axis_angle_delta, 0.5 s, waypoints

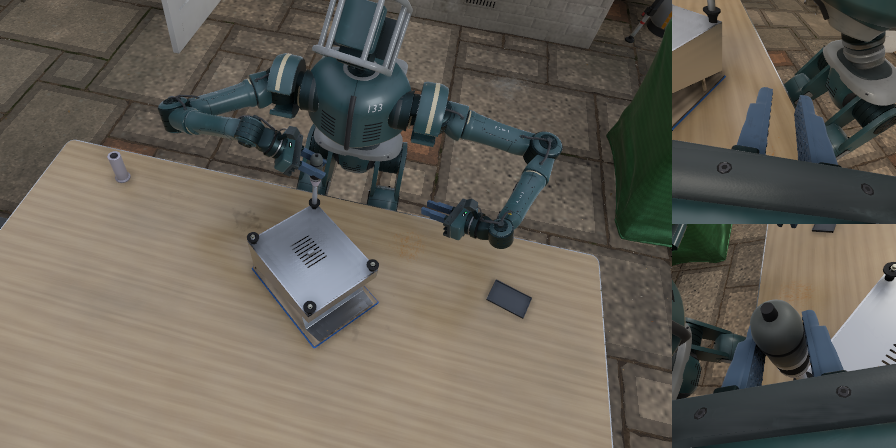R 321 -39 314, -15 84 -53, 99 17 0, 32. L 293 265 215, -37 -89 -27, -92 40 -4, 22. Base. Camera 1210 154 1332, -58 -9 -81, -23 97 6

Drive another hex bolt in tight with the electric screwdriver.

right position: 0.0 0.1 -0.5; rotation: -0.90 -0.40 0.15 0.3; gripper: 0.0
left position: 0.0 0.0 0.0
base: 0.0 0.0 0.0
